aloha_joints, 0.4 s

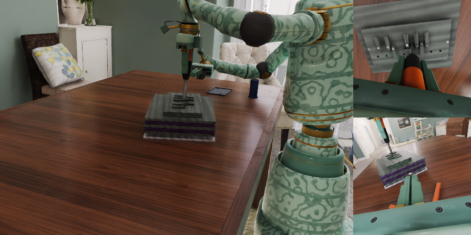R joints 45 13 -34 78 122 -67 -56, 560 44 116, 9 99 -10, 100 -9 0, 2. L joints 97 69 -74 107 135 -126 82, 476 377 198, 0 1 -100, 0 -100 -1, 30. Torso joints 240. Base. Camera 107 1447 391, 33 -89 -31, -93 -36 4
[1.687, 1.208, -1.296, 1.862, 2.353, -2.191, 1.423, 0.27, 0.790, 0.220, -0.597, 1.364, 2.131, -1.165, -0.972, 0.01, 0.240, 0.000, 0.000, 0.000]

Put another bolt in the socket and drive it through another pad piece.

[1.702, 1.208, -1.299, 1.862, 2.368, -2.205, 1.432, 0.00, 0.792, 0.219, -0.598, 1.363, 2.131, -1.164, -0.970, 0.00, 0.240, 0.000, 0.000, 0.000]
